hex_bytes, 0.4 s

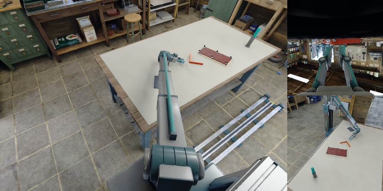R 379 868 1093, 91 38 17, -19 1 98, 16. Base. Camera 902, 0 79 61, 100 0 0

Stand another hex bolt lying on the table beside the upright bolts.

80F8018047FF7F3806D3F800800800
